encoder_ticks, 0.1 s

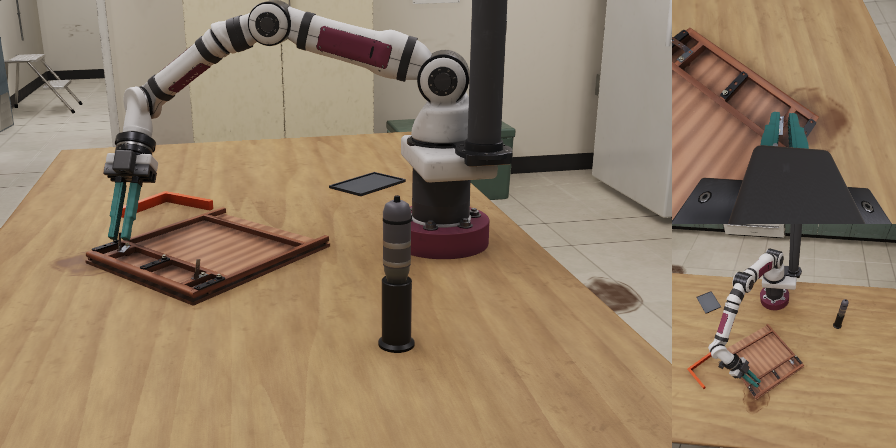R joints 18 67 58 23 75 -135, 552 -20 811, 18 58 -79, 96 -29 1, 11. Camera 360 1285 1254, -13 -94 -33, -99 14 -2
2251,2808,2713,2308,2896,510,11

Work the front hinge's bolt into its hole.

2252,2806,2714,2306,2898,509,11
